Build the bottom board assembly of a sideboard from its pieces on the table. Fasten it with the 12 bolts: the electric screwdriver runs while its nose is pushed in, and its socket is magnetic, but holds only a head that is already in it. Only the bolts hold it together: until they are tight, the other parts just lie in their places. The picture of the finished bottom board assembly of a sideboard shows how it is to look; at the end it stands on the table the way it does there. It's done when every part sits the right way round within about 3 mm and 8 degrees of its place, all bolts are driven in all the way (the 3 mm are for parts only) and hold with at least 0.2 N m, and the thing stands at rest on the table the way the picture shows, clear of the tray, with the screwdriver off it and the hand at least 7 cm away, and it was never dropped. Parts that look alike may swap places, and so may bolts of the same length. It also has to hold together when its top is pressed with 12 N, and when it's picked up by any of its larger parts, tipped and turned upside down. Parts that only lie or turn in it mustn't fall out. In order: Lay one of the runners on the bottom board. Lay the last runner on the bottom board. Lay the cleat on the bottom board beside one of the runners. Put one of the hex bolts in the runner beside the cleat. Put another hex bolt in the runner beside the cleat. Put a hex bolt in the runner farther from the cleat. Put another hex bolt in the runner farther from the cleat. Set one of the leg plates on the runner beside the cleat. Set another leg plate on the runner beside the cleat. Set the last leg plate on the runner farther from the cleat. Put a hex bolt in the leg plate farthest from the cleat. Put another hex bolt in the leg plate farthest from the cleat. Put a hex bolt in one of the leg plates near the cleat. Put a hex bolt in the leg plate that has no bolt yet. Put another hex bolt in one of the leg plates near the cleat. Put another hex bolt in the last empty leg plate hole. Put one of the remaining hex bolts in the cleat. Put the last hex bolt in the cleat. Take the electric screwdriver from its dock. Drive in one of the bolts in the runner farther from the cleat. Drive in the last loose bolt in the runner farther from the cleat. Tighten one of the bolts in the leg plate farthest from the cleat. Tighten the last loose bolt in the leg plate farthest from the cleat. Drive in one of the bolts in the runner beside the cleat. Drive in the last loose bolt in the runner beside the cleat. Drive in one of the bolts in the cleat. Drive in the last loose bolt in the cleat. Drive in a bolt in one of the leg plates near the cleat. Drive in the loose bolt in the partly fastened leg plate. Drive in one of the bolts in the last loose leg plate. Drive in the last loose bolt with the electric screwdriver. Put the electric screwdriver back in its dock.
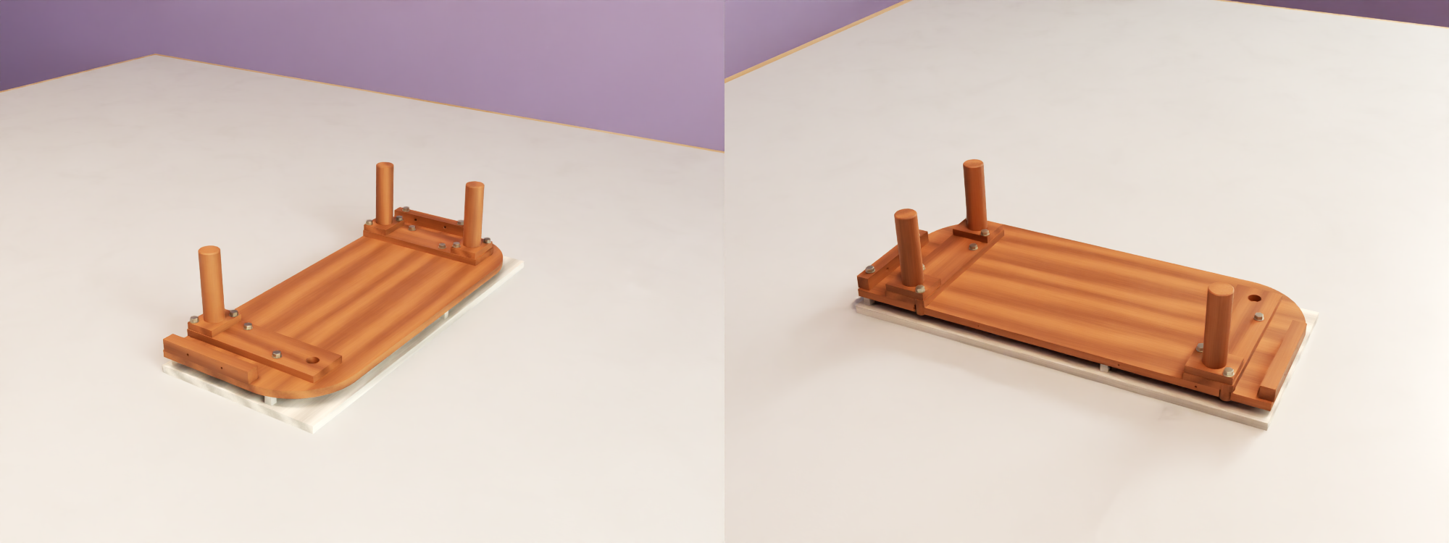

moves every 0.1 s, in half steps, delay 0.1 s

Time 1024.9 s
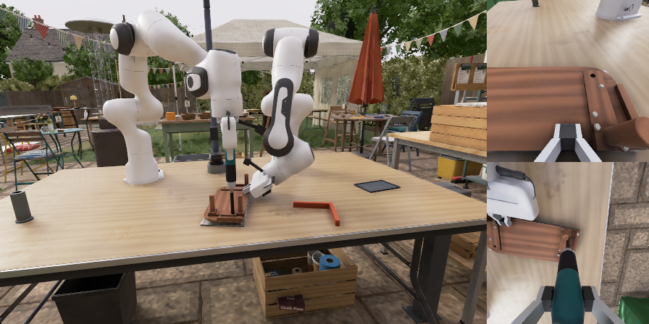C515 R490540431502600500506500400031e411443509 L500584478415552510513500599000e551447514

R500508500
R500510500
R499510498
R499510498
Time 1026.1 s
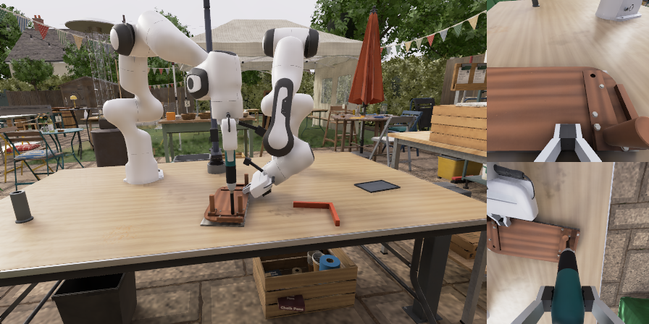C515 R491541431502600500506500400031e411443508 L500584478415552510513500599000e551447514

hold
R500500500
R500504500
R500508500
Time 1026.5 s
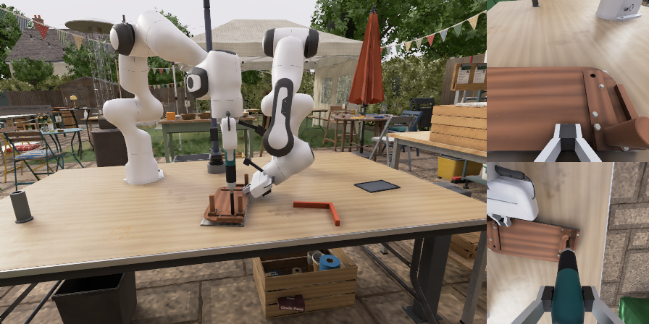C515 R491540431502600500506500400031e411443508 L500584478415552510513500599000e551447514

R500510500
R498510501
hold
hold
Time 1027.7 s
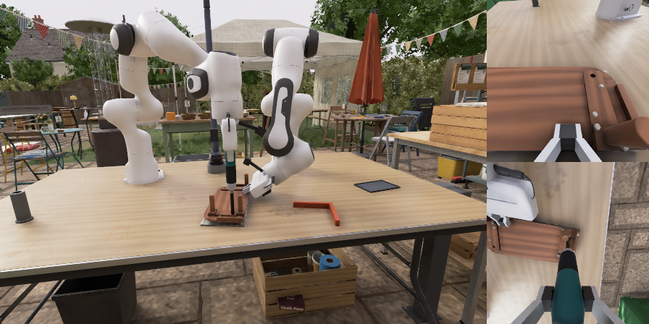C515 R491541431502600500506500400031e411443508 L500584478415552510513500599000e551447514

hold
hold
hold
hold
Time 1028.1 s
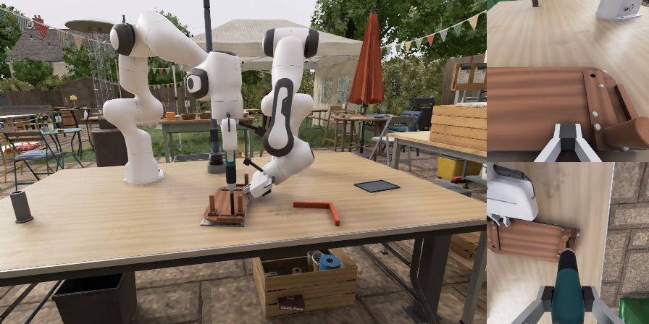C515 R491541431502600500506500400031e411443508 L500584478415552510513500599000e551447514

hold
hold
hold
hold
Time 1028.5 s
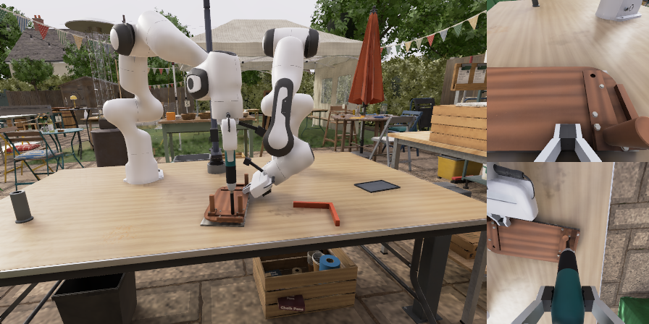C515 R491541431502600500506500400031e411443508 L500584478415552510513500599000e551447514

hold
hold
hold
hold
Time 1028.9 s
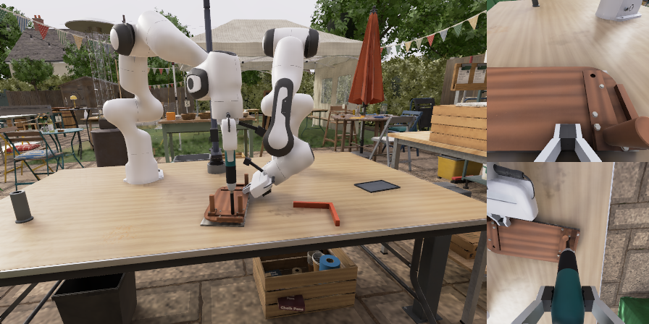C515 R491541431502600500506500400031e411443508 L500584478415552510513500599000e551447514

hold
hold
hold
hold
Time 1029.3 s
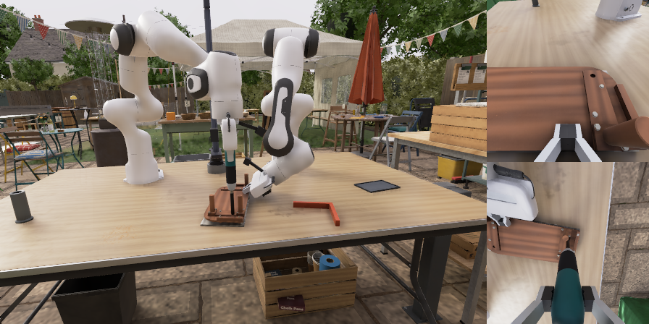C515 R491541431502600500506500400031e411443508 L500584478415552510513500599000e551447514

hold
hold
hold
hold
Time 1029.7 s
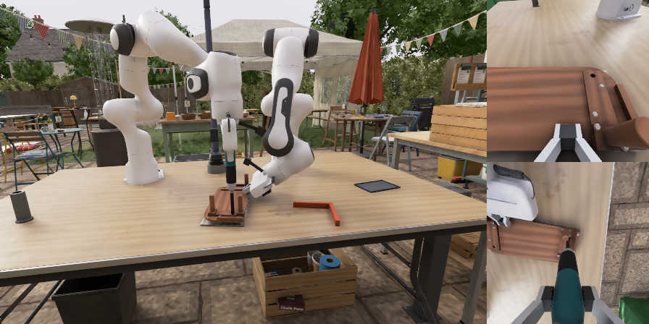C515 R491541431502600500506500400031e411443508 L500584478415552510513500599000e551447514

hold
hold
hold
hold
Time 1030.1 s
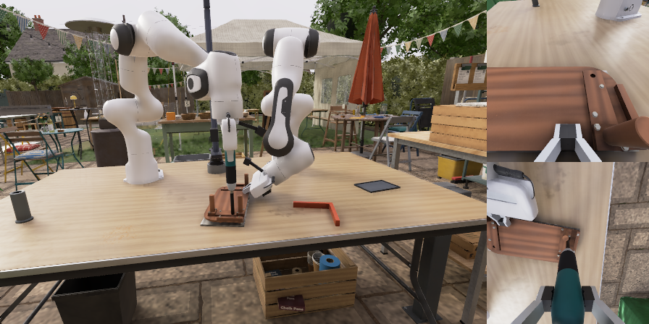C515 R491541431502600500506500400031e411443508 L500584478415552510513500599000e551447514

hold
hold
hold
hold
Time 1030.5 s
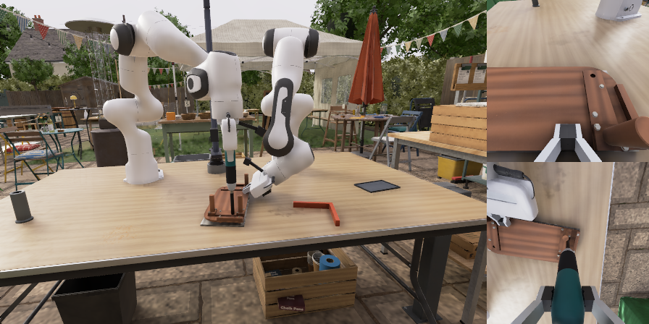C515 R491541431502600500506500400031e411443508 L500584478415552510513500599000e551447514

hold
hold
hold
hold
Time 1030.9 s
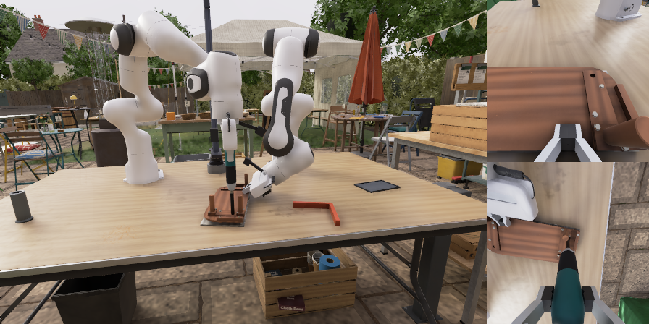C515 R491541431502600500506500400031e411443508 L500584478415552510513500599000e551447514

hold
hold
hold
hold
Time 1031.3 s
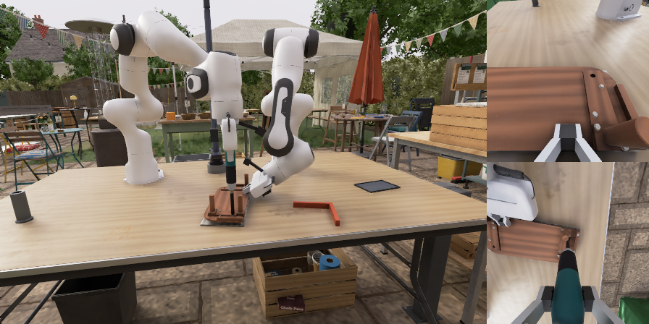C515 R491541431502600500506500400031e411443508 L500584478415552510513500599000e551447514

hold
R498506501
R498504501
R500500500
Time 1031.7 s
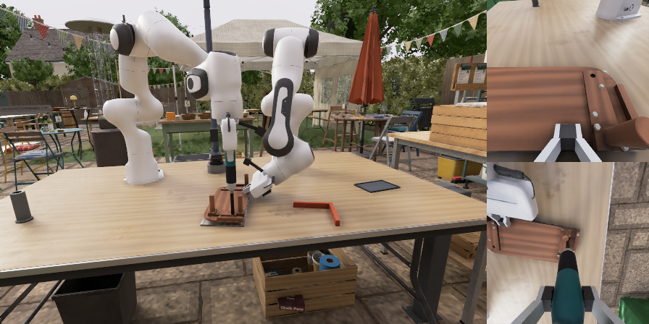C515 R490541431502600500506500400031e411443508 L500584478415552510513500599000e551447514

R500492500
R501480502
R499462503
R500440500 L502510503
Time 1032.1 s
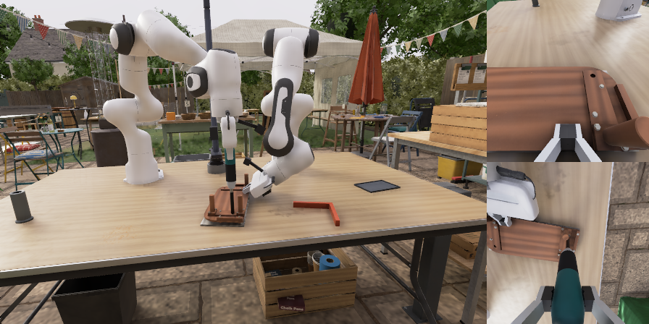C515 R490538431502600500506500400031e411443509 L500584478415552510513500599000e551447514

R496432497 L502506503
R485428502 L506498503
R471430505 L512486500
R448436506 L520470495
